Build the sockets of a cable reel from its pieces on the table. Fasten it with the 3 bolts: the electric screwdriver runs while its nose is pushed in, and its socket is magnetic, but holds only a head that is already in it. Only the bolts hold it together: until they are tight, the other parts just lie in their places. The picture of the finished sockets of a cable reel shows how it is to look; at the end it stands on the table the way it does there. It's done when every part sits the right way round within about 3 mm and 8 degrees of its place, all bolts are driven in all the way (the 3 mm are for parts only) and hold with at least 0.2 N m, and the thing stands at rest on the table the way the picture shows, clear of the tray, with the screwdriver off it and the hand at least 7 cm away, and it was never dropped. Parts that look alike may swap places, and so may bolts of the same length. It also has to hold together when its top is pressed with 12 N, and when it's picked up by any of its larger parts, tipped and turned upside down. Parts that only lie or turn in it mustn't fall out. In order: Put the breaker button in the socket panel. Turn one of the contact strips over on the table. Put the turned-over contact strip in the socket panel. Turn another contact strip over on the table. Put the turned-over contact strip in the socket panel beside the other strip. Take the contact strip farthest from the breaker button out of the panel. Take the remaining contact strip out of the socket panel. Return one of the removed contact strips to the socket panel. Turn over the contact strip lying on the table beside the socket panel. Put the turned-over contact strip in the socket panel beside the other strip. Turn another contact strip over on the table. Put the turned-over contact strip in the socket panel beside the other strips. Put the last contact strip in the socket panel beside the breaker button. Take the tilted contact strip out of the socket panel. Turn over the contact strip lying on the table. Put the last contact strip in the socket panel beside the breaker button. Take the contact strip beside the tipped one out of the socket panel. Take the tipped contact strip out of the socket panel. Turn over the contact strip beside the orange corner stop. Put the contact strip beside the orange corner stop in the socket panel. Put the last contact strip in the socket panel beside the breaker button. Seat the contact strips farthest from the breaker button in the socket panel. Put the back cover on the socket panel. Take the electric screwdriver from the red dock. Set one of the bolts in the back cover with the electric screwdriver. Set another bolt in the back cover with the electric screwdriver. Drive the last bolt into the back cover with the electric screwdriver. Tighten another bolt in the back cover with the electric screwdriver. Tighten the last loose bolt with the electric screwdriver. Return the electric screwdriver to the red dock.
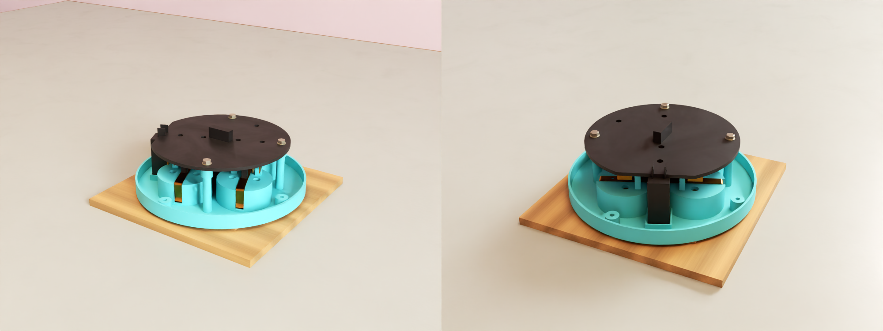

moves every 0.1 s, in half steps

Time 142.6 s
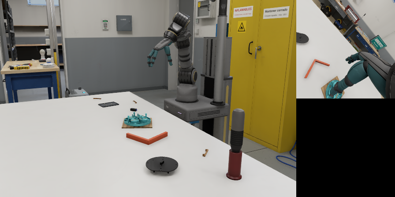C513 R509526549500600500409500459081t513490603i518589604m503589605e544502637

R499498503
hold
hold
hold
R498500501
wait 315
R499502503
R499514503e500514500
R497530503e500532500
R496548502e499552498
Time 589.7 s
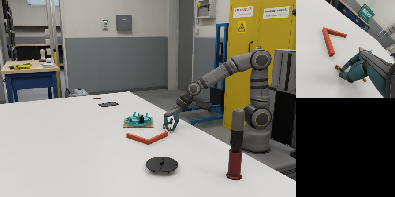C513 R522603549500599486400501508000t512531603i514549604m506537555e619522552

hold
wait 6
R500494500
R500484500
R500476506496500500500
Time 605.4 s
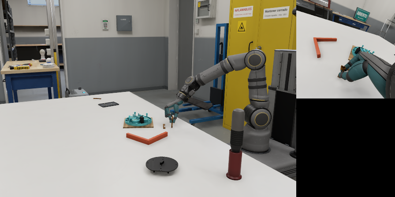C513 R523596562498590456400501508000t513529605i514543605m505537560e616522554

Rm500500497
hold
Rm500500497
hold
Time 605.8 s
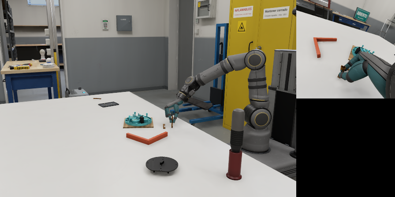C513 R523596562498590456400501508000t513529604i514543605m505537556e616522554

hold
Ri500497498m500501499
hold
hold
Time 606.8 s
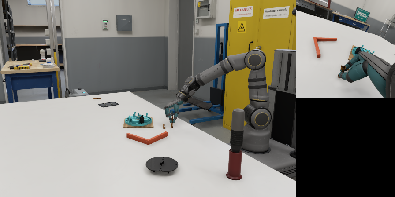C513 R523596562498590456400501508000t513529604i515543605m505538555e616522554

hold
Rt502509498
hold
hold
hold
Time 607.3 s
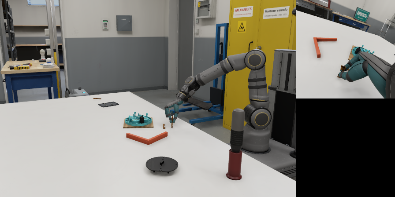C513 R523596562498590456400501508000t513529605i515543605m505538555e616522554

hold
Ri500497498
Ri500497498
Ri500498498
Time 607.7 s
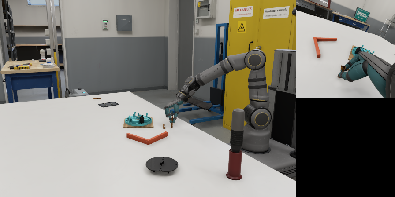C513 R523596562498590456400501508000t513529605i514543605m505538555e616522554

hold
hold
hold
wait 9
R499502498502500499500
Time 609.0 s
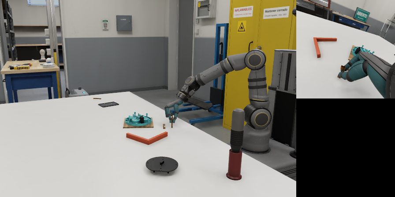C513 R523596562498590456400501508000t513530605i514543605m505538555e616522554

R498500494512500497500
R497500488524498497500
R497500482535498496500
R497502477540498497500
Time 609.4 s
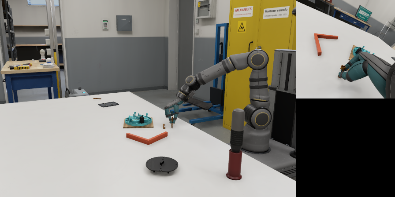C513 R523597561499594466400502507000t513530605i514543605m505538555e618522554

R498504473540500497500
R497506471536500498500
R495508472530500499500
R493510473523500499500
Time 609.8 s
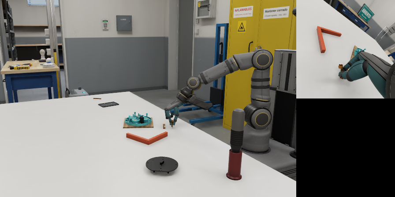C513 R523598557501599489400501507000t514531604i514543605m505538555e621522553

R493512477t501509497i500498499
R494514479i500498499
R495514483t501510497i501495498
R498514484
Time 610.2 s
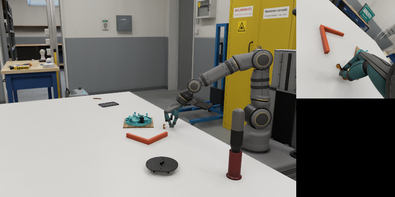C513 R522600553501600493400501507000t514534604i514541605m505538555e620522552

R499514487
R499512487
R500512489
R501512491
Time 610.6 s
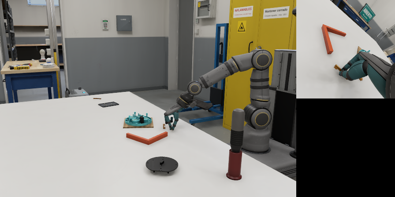C513 R522602551501600493400501507000t514533604i514541605m505538555e620522552

hold
hold
hold
hold
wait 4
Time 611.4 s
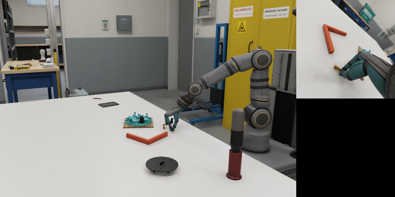C513 R522603551501600493400501507000t514534604i514541605m505538555e619522552

Rt500509498
Rt500504499i500498500
Rt500500499i500501500
Rt500499499i500501500
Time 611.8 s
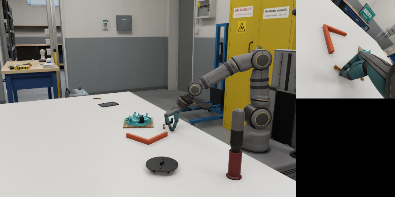C513 R522603551501600493400501507000t513533604i514543605m505538555e619522552

Rt500498500i500501500
Rt501498500
Rt501497500i500502501
Rt500492500i498512501m500499503
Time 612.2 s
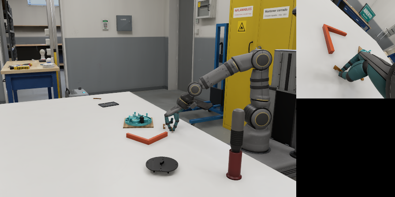C513 R522603551501600493400501507000t514530604i514544605m505538555e619522552

Rt499488500i498518499m500500505
Rt499491500i498519498m500500505
Rt499496500i499516496m500500502
Rt500501500m500500502
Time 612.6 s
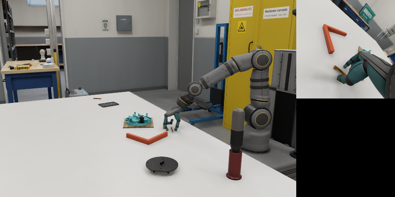C513 R522603551501600493400501507017t513520604i512562604m505537560e619522552

Ri500498500
Ri500494502m500500502
Ri501493502
hold
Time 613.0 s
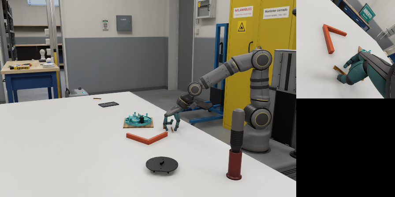C513 R522602551501600493400501507014t513522604i512560605m505537561e619522552

Ri501496500m500500501
Ri500496500
hold
hold
hold
Ri500497499
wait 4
Ri499500500
hold
hold
R498494501i500501500
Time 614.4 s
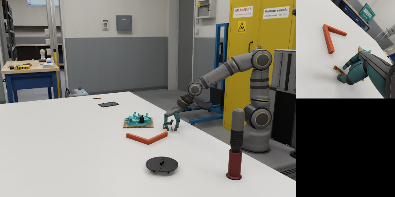C513 R522603551501600493400501507011t513522604i513555605m505537562e619522552

R498484501
R497476510494500500500t499502500i500499500
R499474524483500500500t500509498i501491498m500500499
R503478540470500501500t502522492i504479492m500500497
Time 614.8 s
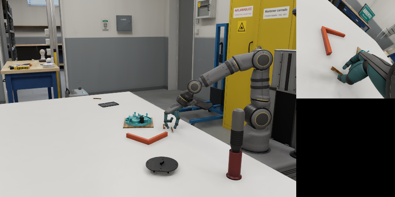C513 R522600552501599490400501507008t513525604i513553605m505537562e620522552

R505482550462500502500t504532485i506469484
R507486553460500503500t504527485i505475485m500500497
R506492552460500503500t503522488i503480488m500500497
R505494543465498504500t505518492i503485492
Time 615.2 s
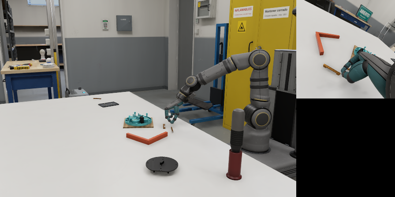C513 R523597560500595468400502507000t509538600i515539600m505537558e619522554

R503496533474500504500t504488505i497514505m500500502
R502496521482500503500m500500502
Ri497518507m500500502
Rm500500502
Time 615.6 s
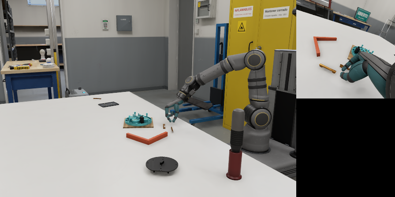C513 R524596564498590456400501506002t511529604i513550605m505537559e616522555

hold
Rm500500502
hold
Rm500500501
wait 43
R499502498t500501500
R496504491500496500500t500506499i500495499
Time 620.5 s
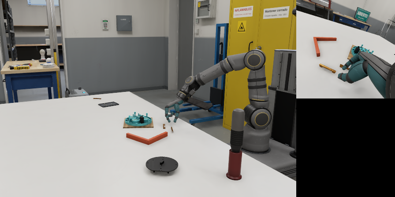C513 R524596564498590456400501507006t513526605i513553605m505537562e616522555

R494510479500492500500t501511497i501490497m500500498
R491516471500488500500t499500500i500499500m500500501
R491520467500488500500t500496501m500500501
R492522475500490500500
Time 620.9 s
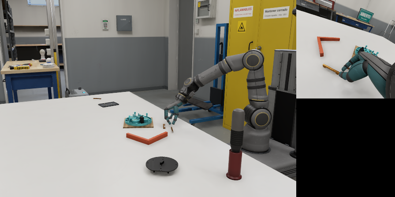C513 R523599560501590456400501501000t513530604i513549605m505537562e613522554

R495522483i500502501
R497520493
R500518496i500501500
hold
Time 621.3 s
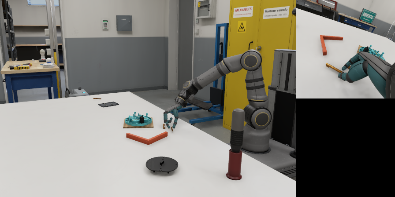C513 R523602557502590456400501499004t513527605i513551606m505537563e611523554

R500506500
hold
hold
hold
Rt499500500
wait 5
Rt498500499
hold
Rt498500500
hold
Rt500503499i500496499
Rt500500501i499500500
Ri500501500
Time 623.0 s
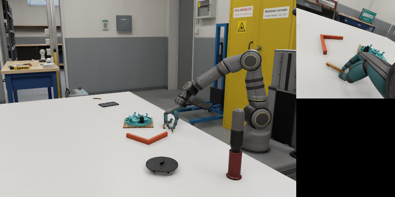C513 R523603558502590456400501499002t513528604i513549605m505537563e611523554

Rt500499501
hold
Rt500498500
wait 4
Rt500498500
hold
hold
Rt500497500
Rt499497500
hold
Rt499498501
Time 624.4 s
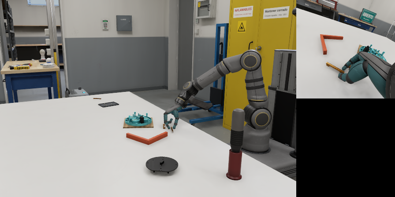C513 R523603557502590456400501499005t513527604i513551605m505537563e611523554

Rt499499501
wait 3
Rt499499500
hold
hold
Rt499500500
Rt500501500
Rt500505499i500496499m500500499
Rt501507498i501495498m500500497
R497500499i501495499
Rt500504499m500500497
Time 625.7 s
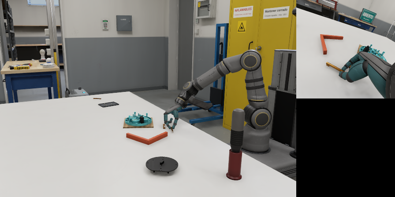C513 R523603557502590456400501499000t513532603i514547604m505537560e611523554

Rm500500497
Ri500497499
Rt500503499m500500497
hold
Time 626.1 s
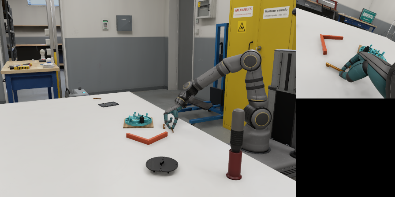C513 R523603557502590456400501499000t513532603i514547604m505537556e611523554

Rt500504499m500500498
Rm500500498
hold
Ri501497499
